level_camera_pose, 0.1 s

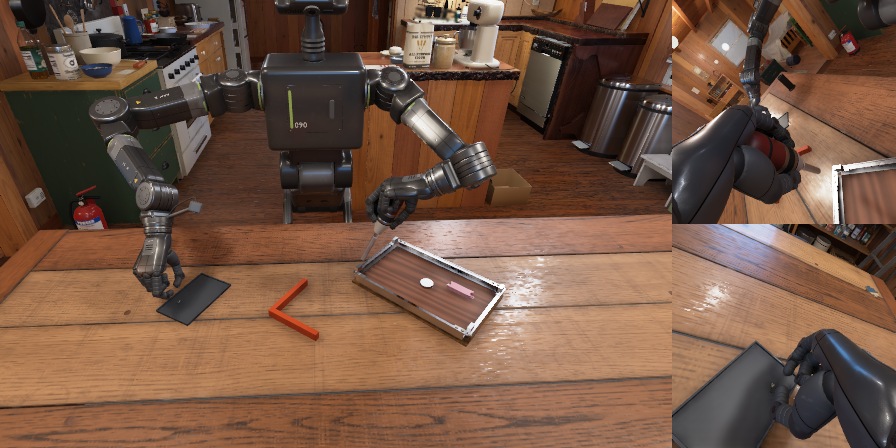R -370 623 673, 22 97 -5, -19 0 -98, 5, tips 18 33 106, 18 61 107, 6 43 74, -10 40 66, -21 39 60. L 110 463 736, -33 94 0, 89 31 -32, 26, tips 16 -26 124, 25 -66 125, 6 -68 125, -10 -43 56, -22 -42 51. Base. Camera 658, 0 54 84, 100 0 0
R407656418522597495481500402005t500500500i500500500m500500500r500500500l500500500 L527616434467594500589531468026t500500500i500500500m500500500r500500500l500500500 B500500500

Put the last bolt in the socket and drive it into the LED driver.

R407656419521597492464500407005i500499500 L527616434467594500589531468011t502468487i497512496m500511495l500500501
